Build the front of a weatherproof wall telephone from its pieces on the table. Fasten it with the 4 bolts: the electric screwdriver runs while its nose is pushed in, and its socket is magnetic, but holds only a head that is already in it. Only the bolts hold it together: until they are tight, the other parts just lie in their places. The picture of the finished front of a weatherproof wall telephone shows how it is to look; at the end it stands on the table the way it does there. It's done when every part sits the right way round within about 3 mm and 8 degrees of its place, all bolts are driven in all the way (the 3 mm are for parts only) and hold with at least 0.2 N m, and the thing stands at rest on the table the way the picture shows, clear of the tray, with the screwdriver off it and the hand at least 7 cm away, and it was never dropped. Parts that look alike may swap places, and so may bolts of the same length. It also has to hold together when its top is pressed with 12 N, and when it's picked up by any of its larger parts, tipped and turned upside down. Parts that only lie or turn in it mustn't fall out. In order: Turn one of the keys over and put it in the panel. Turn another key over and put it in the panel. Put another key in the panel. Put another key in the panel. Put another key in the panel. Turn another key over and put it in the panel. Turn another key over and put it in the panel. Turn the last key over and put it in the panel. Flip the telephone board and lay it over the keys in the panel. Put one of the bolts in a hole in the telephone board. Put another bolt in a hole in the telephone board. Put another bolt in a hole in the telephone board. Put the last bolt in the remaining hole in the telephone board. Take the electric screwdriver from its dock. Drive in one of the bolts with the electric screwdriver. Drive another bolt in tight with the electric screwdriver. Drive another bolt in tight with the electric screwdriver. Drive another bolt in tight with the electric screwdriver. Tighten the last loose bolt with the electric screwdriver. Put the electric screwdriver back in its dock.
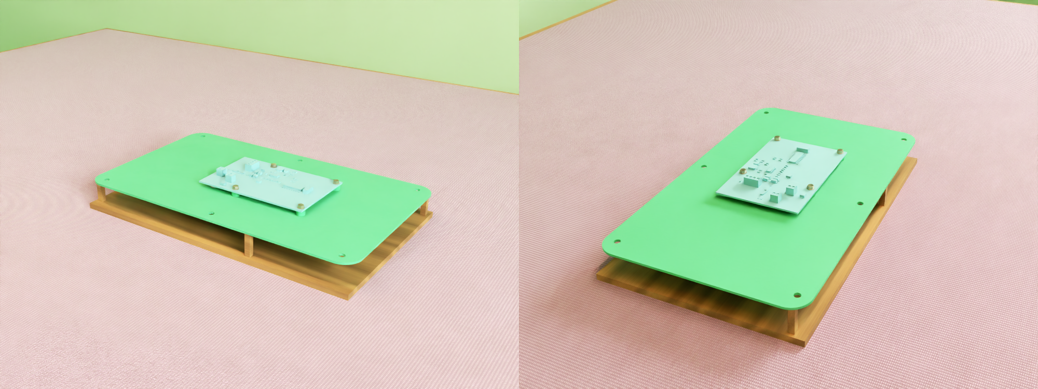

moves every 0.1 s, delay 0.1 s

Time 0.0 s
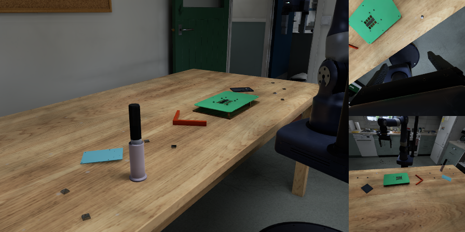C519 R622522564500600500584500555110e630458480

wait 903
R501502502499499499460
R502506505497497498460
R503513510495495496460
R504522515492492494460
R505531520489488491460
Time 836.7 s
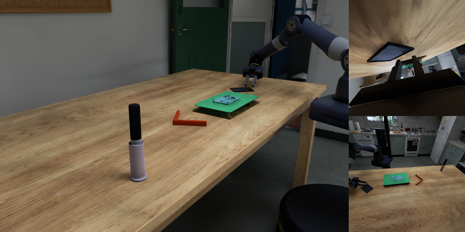C519 R605598655466558426590499457030e657516635

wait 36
R501500499500500501484
R501502499
R500505500500502500500
R500507500
R500506500500501500500
R500503500500501500500
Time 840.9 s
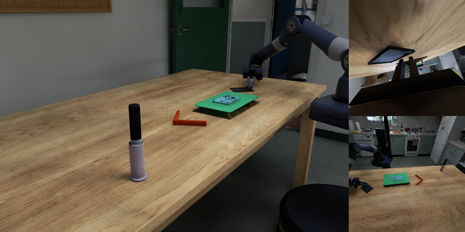C519 R605600655464557426590500456014e657517636

hold
hold
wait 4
R501500499
R501501499
R500502499
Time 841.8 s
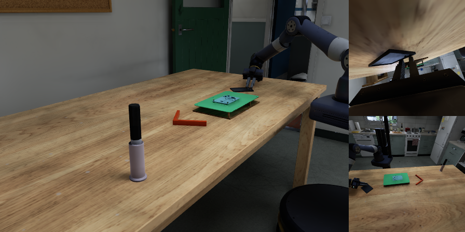C519 R605601655463557427589500455014e657517636

R500502499
R501502500
R502502500
R502502500
R501501499
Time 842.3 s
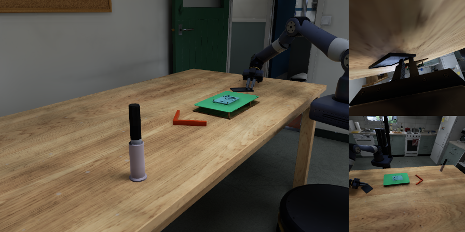C519 R605602655463557427589500455014e657518636

R500499499
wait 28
R501499500500500500495
hold
R501500499500500500497
R501500499
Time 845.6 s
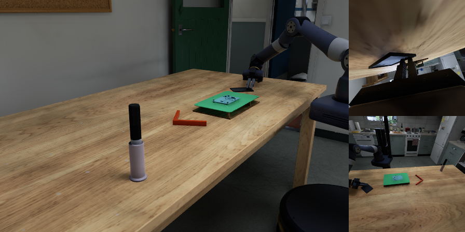C519 R605602655464557427589500455007e657518636

R501500499500500500497
hold
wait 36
R500499500
R500497500
R500494499501499500500
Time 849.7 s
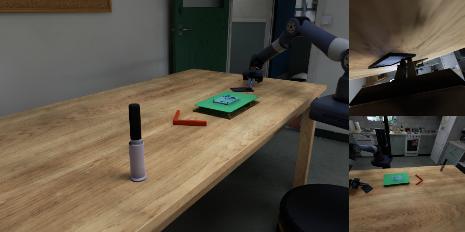C519 R605602655464557427589499455006e657518636

R499490498503497499500
R498487496505494498500
R496483493509489497500
R495480490513485496500
R494478488518481496500
